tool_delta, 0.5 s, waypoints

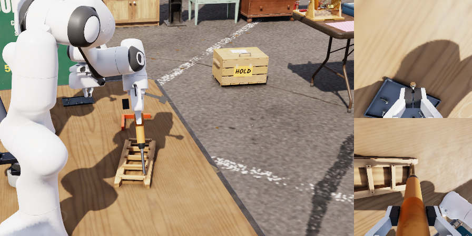R -118 731 1496, 12 90 -43, 5 -44 -90, 34. L -406 879 2075, 1 96 -27, -60 -21 -77, 2. Camera 940, 1 43 90, 100 -2 0

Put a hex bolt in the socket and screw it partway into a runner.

R490501468502500485466 L643532507467536536498
